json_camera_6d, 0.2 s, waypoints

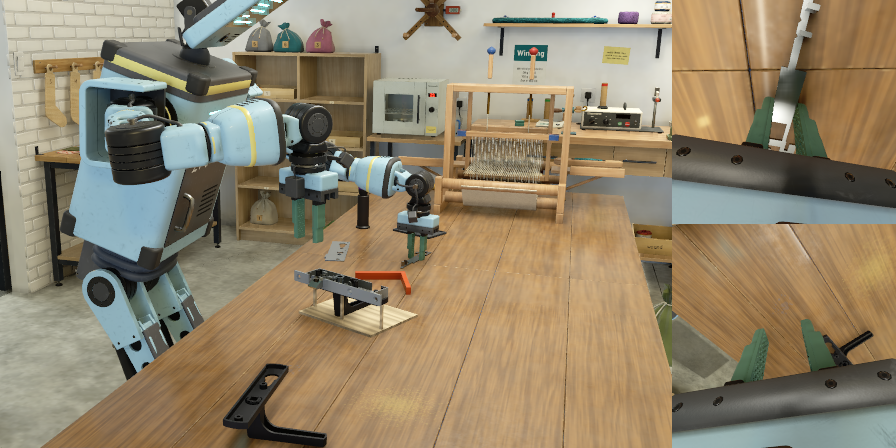R -51 18 1445, 0 97 26, 73 18 -66, 38. L 232 90 2212, -2 97 25, -86 -14 49, 23. Base. Camera 637, 1 -97 -24
{"right": {"position": [-0.051, 0.018, 1.445], "rotation": [0.685, -0.186, 0.704, 0.728, 0.176, -0.662], "gripper": 0.038}, "left": {"position": [0.232, 0.090, 2.212], "rotation": [-0.511, 0.201, -0.836, -0.860, -0.142, 0.491], "gripper": 0.023}, "base": [0.000, 0.000, 0.000]}

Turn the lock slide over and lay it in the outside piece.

{"right": {"position": [-0.045, 0.014, 1.466], "rotation": [0.622, -0.280, 0.731, 0.781, 0.158, -0.604], "gripper": 0.035}, "left": {"position": [0.231, 0.077, 2.208], "rotation": [-0.511, 0.201, -0.836, -0.860, -0.141, 0.491], "gripper": 0.000}, "base": [0.000, 0.000, 0.000]}
